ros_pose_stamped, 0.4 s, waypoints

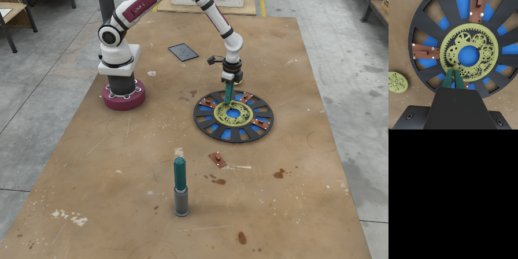R 424 -12 797, 0 -1 -100, -43 -90 1, 7. Camera 385 -996 1563, -7 72 -69, 100 10 0
pose: {position: {x: 0.4243, y: -0.0120, z: 0.7967}, orientation: {x: 0.975, y: -0.221, z: -0.001, w: 0.004}}
gripper: {position: 0.0066}

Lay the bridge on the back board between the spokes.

pose: {position: {x: 0.4241, y: -0.0112, z: 0.7890}, orientation: {x: 0.974, y: -0.225, z: 0.002, w: -0.002}}
gripper: {position: 0.0003}
